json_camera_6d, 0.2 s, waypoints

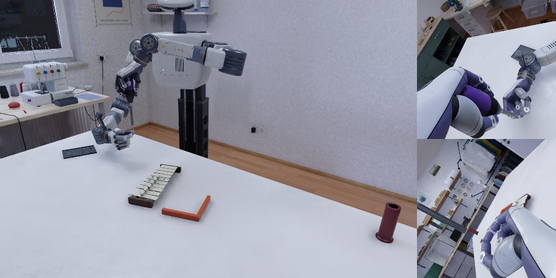R -318 -21 1290, 99 -14 -7, -1 38 -93, 0, tips 18 40 106, 19 52 108, 7 45 63, -10 43 56, -22 41 51. L -325 -186 1222, 0 92 39, 99 -6 13, 27, tips 14 -23 124, 24 -65 125, 6 -65 125, -10 -44 56, -22 -42 51. Base. Camera 617, 1 -93 -38
{"right": {"position": [-0.318, -0.021, 1.290], "rotation": [-0.158, -0.915, -0.372, -0.011, 0.378, -0.926], "gripper": 0.000, "thumb": [0.018, 0.040, 0.106], "index": [0.019, 0.052, 0.108], "middle": [0.007, 0.045, 0.063], "ring": [-0.010, 0.043, 0.056], "little": [-0.022, 0.041, 0.051]}, "left": {"position": [-0.325, -0.186, 1.222], "rotation": [-0.147, -0.383, 0.912, 0.989, -0.060, 0.135], "gripper": 0.027, "thumb": [0.014, -0.023, 0.124], "index": [0.024, -0.065, 0.125], "middle": [0.006, -0.065, 0.125], "ring": [-0.010, -0.044, 0.056], "little": [-0.022, -0.042, 0.051]}, "base": [0.000, 0.000, 0.000]}

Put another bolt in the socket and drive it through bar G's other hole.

{"right": {"position": [-0.317, -0.021, 1.291], "rotation": [-0.158, -0.915, -0.372, -0.011, 0.378, -0.926], "gripper": 0.000, "thumb": [0.021, 0.058, 0.094], "index": [0.023, 0.036, 0.095], "middle": [0.006, 0.045, 0.063], "ring": [-0.010, 0.043, 0.057], "little": [-0.022, 0.041, 0.051]}, "left": {"position": [-0.325, -0.181, 1.226], "rotation": [-0.147, -0.383, 0.912, 0.989, -0.060, 0.135], "gripper": 0.012, "thumb": [0.017, -0.058, 0.111], "index": [0.021, -0.050, 0.120], "middle": [0.005, -0.050, 0.119], "ring": [-0.010, -0.044, 0.056], "little": [-0.021, -0.042, 0.051]}, "base": [0.000, 0.000, 0.000]}
